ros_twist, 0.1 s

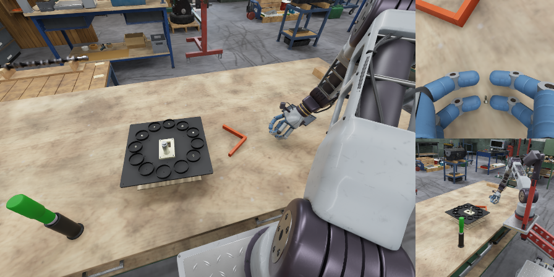R 757 -277 19, 14 57 -81, 89 -42 -14, 12, tips 19 -14 131, 18 14 131, -18 14 131, -18 -14 131. Base. Head -16 48. Camera 290 168 614, 64 -18 -74, -27 -96 0

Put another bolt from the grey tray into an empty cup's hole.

twist: {linear: {x: -0.006, y: -0.011, z: 0.016}, angular: {x: 0.69, y: -0.62, z: -0.15}}
gripper: {position: 0.012}
thumb: {thumb_x: 0.000, thumb_y: 0.000, thumb_z: 0.000}
index: {index_x: 0.000, index_y: 0.000, index_z: 0.000}
middle: {middle_x: 0.000, middle_y: 0.000, middle_z: 0.000}
ring: {ring_x: 0.000, ring_y: 0.000, ring_z: 0.000}
cmd_vel: {linear: {x: 0.000, y: 0.000}, angular: {z: 0.00}}
head: {pan: 0.00, tilt: 0.00}
